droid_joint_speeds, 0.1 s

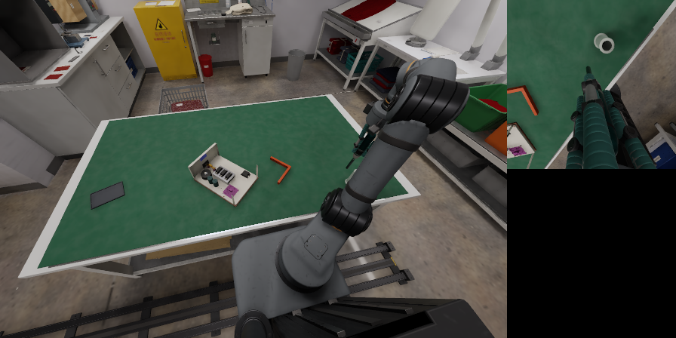R joints 60 -14 17 90 -25 85 -55, 387 -389 250, 1 0 -100, -28 -96 0, 30. Torso joints 701. Base. Camera 12 152 766, 58 -13 -80, -22 -98 0

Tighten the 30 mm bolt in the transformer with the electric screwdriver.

[-0.30, -0.14, -0.44, 0.47, 0.01, -0.04, 0.47, 1.00, 0.000, 0.000, 0.000, 0.00]
